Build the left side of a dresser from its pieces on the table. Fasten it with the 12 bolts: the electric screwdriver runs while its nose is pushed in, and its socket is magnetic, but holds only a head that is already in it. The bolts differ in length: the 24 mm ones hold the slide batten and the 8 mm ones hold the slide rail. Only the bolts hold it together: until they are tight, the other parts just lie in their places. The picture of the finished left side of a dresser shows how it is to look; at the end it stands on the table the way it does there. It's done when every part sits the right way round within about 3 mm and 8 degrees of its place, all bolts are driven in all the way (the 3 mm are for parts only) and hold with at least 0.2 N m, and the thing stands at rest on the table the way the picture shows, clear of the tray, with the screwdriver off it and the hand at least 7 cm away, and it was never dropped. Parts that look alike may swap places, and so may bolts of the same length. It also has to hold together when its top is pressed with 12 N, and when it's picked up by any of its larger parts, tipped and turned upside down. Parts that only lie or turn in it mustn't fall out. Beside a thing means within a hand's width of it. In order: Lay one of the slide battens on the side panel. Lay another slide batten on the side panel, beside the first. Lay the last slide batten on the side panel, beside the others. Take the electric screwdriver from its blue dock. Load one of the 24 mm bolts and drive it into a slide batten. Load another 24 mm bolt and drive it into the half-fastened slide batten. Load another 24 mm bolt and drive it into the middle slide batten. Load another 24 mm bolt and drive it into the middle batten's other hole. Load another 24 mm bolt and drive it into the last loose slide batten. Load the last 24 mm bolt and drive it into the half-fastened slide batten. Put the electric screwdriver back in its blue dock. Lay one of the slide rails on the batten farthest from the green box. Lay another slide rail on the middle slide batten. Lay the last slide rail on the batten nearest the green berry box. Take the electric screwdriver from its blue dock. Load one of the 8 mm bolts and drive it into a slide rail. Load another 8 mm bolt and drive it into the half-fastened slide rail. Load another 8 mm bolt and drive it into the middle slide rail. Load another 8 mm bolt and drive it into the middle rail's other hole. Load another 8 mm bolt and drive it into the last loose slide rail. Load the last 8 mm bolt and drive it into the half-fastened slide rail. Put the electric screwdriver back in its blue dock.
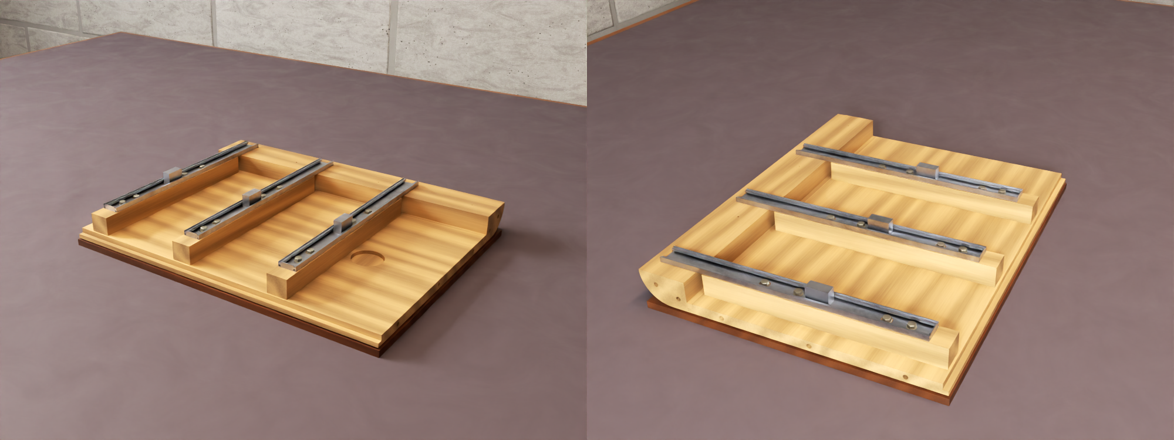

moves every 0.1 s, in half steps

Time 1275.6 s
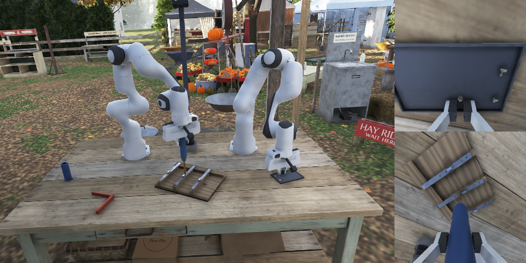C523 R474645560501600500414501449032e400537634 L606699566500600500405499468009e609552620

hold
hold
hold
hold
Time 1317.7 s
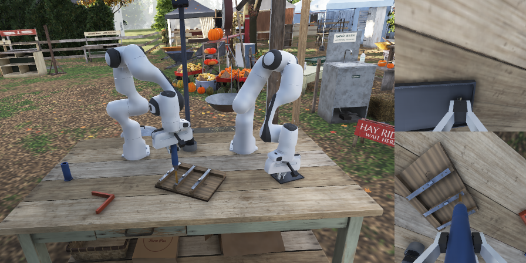C523 R464645541501600500414501449032e400538625 L600698552488599495407487466000e610555615

hold
hold
hold
hold
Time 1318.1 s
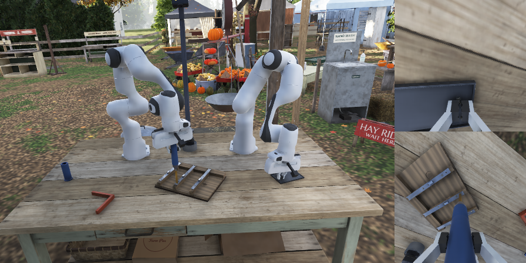C523 R464645541501600500414501449032e400538625 L600698551488599495407487467004e610555615

L500500502
L500498502
hold
hold
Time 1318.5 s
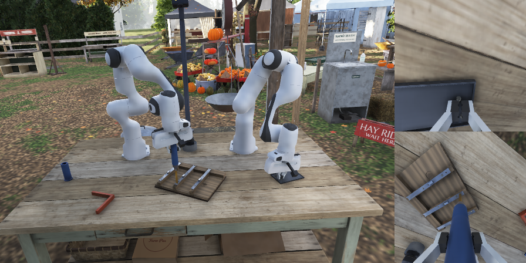C523 R464645541501600500414501449032e400538625 L600698552488599495407487467004e610554615

hold
hold
hold
hold
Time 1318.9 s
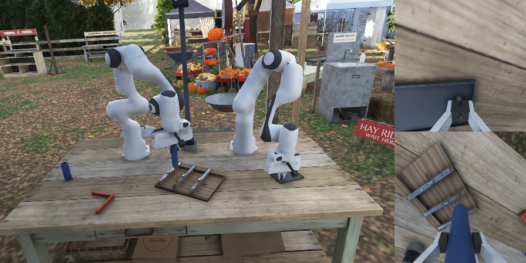C523 R464645541501600500414501449032e400538625 L600698552488599495407487467004e610554615

hold
hold
hold
hold
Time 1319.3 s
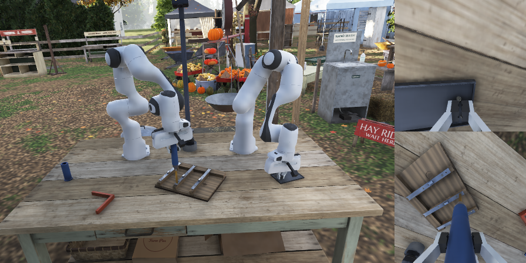C523 R464645541501600500414501449032e400538625 L600698552488599495407487467004e610554615

hold
hold
hold
hold
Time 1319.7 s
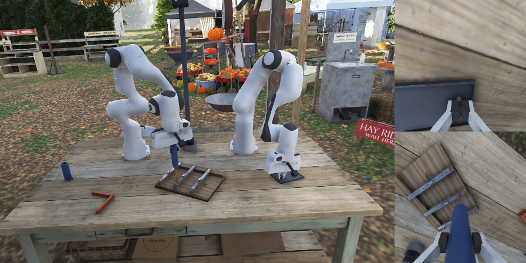C523 R464645541501600500414501449032e400538625 L600698552488599495407487467004e610554615

hold
hold
R500498500
R500494500
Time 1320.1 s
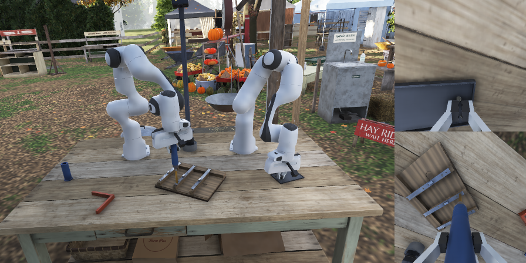C523 R464645541501600500414501449032e400538625 L600698552488599495407487467004e610554615

R502490500
hold
hold
hold
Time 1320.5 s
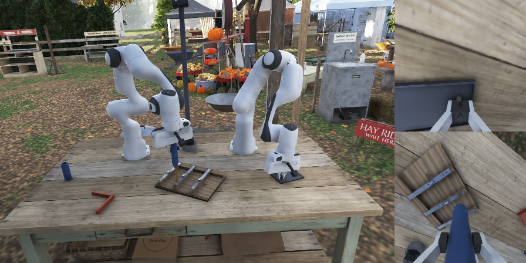C523 R465644541501600500414501449032e400538625 L600698552488599495407487467004e610554615

R500500500
R500502500
R498504500
R498504500
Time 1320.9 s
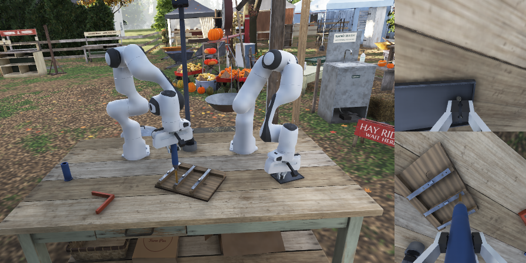C523 R464645541501600500414501449032e400538625 L600698552488599495407487467004e610554615

R500504500
R500504502
hold
R500506502
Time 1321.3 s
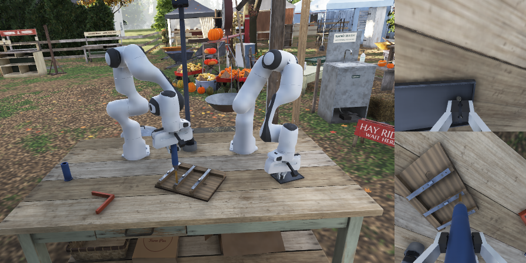C523 R464645541501600500414501449032e400538625 L600698552488599495407487467004e610554615

R500506500
hold
hold
hold
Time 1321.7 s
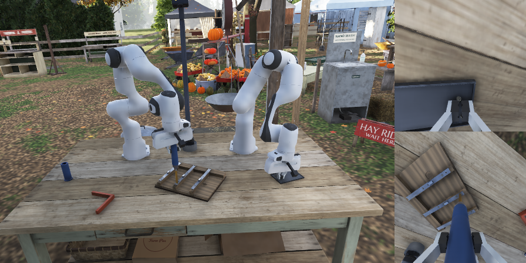C523 R464645541501600500414501449032e400539625 L600698552488599495407487467004e610554615

hold
hold
hold
hold
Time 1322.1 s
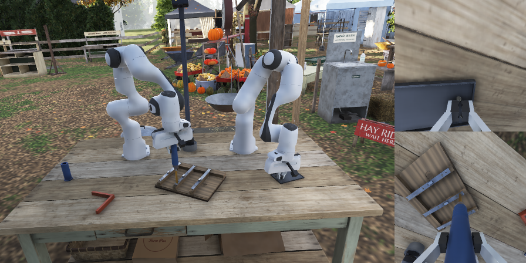C523 R464645541501600500414501449032e400539625 L600698552488599495407487467004e610554615

hold
hold
hold
hold
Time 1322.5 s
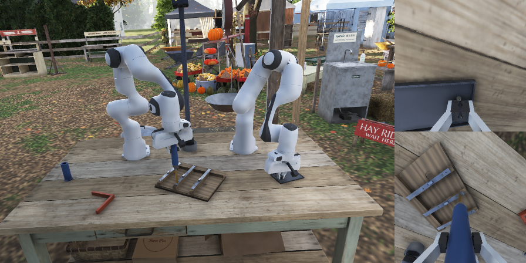C523 R464645541501600500414501449032e400539625 L600698552488599495407487467004e610554615

hold
hold
hold
hold
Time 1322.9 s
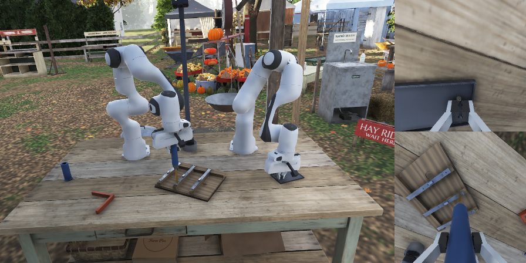C523 R464645541501600500414501449032e400539625 L600698552488599495407487467004e610554615

hold
hold
hold
hold
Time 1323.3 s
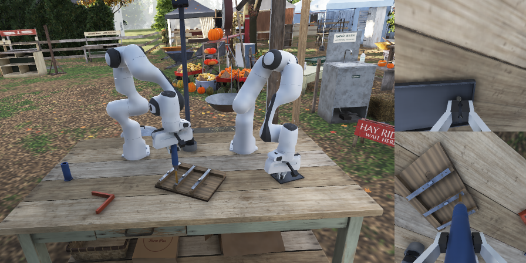C523 R464645541501600500414501449032e400539625 L600698552488599495407487467004e610554615

hold
hold
hold
hold
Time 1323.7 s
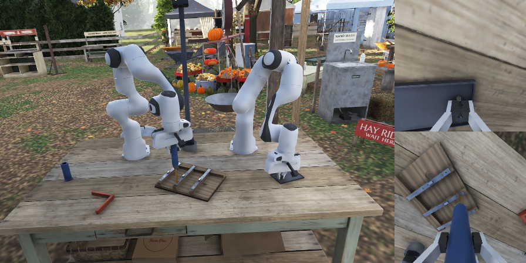C523 R464645541501600500414501449032e400539625 L600698552488599495407487467004e610554615

L500494500500500500506
R500506502 L500480500
R500508502 L500466504503502494500
L497458510508504483500
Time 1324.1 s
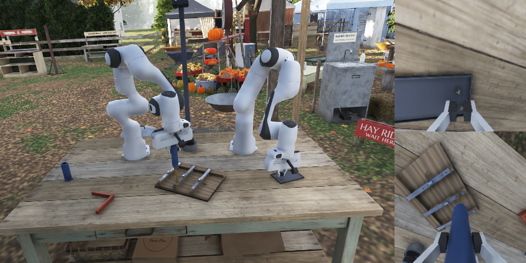C523 R464646541501600500414501449032e400539625 L600694552489599496406489467009e607551618

L496470514508504479500
R498508500 L499500508506502487500
R498508500 L502520504
L500516500
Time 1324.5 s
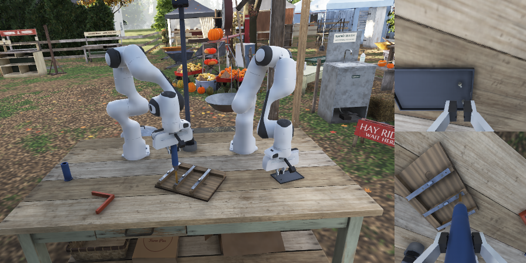C523 R464646541501600500414501449032e401539624 L600693554499600500405499468009e600548617

R500506502
R500508502
L498500500
hold
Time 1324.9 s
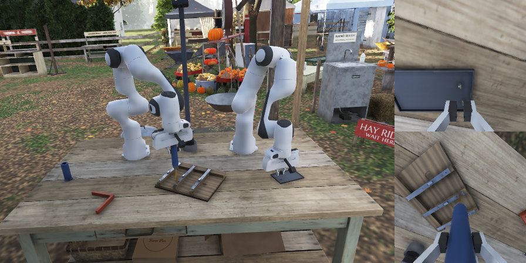C523 R464646541501600500414501449032e400539624 L600693554499600500405499468009e601549616

hold
hold
hold
hold
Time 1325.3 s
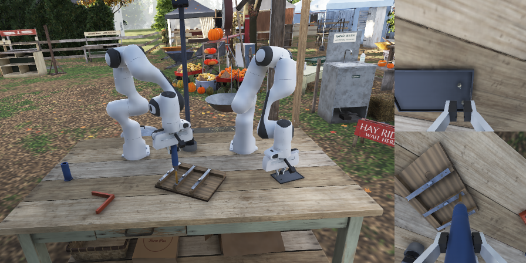C523 R464646541501600500414501449032e401539624 L600693554499600500405499468009e601549616

R500508502
hold
hold
hold
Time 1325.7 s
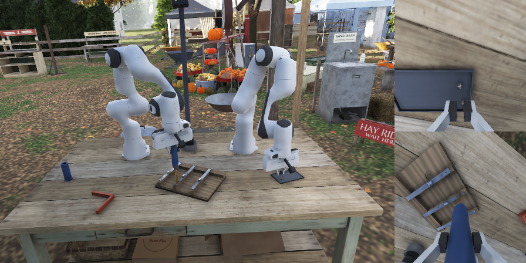C523 R464646541501600500414501449032e401539624 L600693554499600500405499468009e601549616

hold
hold
R500508502
hold
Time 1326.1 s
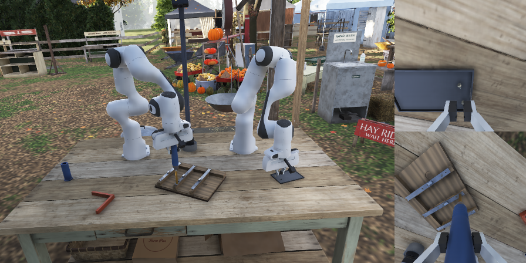C523 R464646541501600500414501449032e401539624 L600693554499600500405499468009e601549616

hold
hold
hold
R500508500
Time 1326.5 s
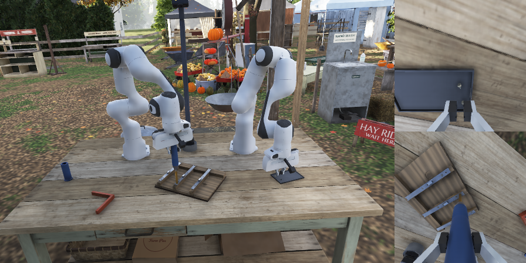C523 R464646541501600500415501448032e401539624 L600693554499600500405499468009e601549616

hold
hold
R498508502
hold
